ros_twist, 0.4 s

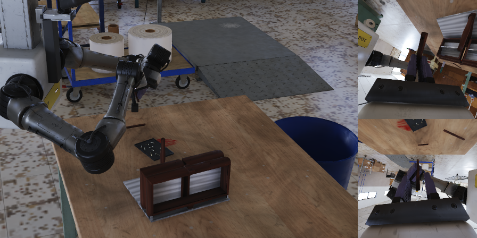R 405 -38 334, 0 71 -71, -93 -27 -27, 32. L 405 44 283, -39 -65 -65, 92 -27 -27, 9. Base. Camera 676 -1844 1174, -5 88 -46, 100 7 2

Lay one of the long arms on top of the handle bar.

right_twist: {linear: {x: 0.000, y: 0.000, z: 0.000}, angular: {x: 0.00, y: 0.00, z: 0.00}}
right_gripper: {position: 0.000}
left_twist: {linear: {x: 0.000, y: 0.000, z: 0.000}, angular: {x: 0.00, y: 0.00, z: 0.00}}
left_gripper: {position: 0.000}
cmd_vel: {linear: {x: 0.000, y: 0.000}, angular: {z: 0.000}}
